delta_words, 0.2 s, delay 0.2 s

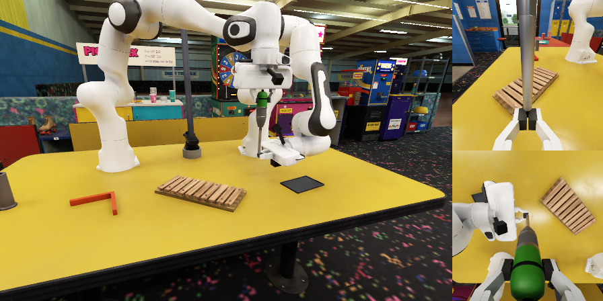R 124 62 782, 0 100 1, -95 0 -31, 36. L 134 268 785, -95 11 -30, -30 0 95, 2. Camera 401, 0 30 95, 100 -1 0

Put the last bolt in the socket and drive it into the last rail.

R up 1 away 1 tipaway 0 close 36 L up 2 tipaway 0 open 15
